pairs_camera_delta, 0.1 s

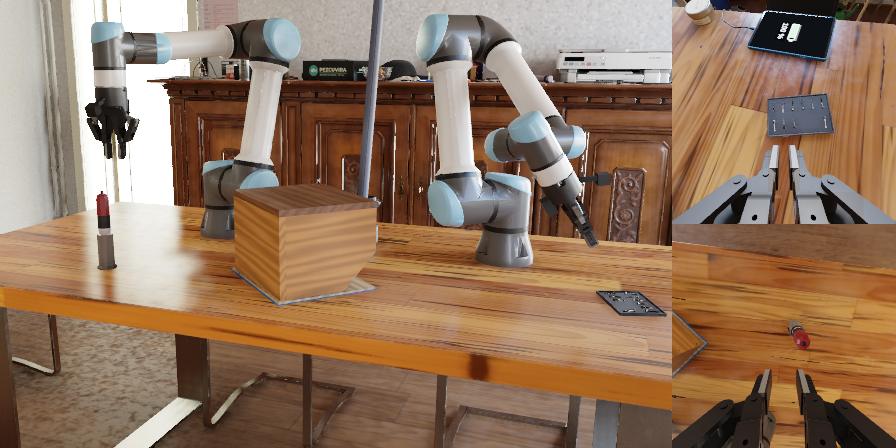R -542 -184 1676, 0 98 21, -97 -5 23, 27. L 546 24 1480, 53 82 21, -9 30 -95, 10. Camera 491, 0 -98 -22

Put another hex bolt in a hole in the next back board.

R: position x=+0 y=+0 z=+0 rotation rx=+0.1 ry=+0.0 rz=-0.1 | L: position x=+38 y=+35 z=-5 rotation rx=-4.0 ry=-3.4 rz=-5.4
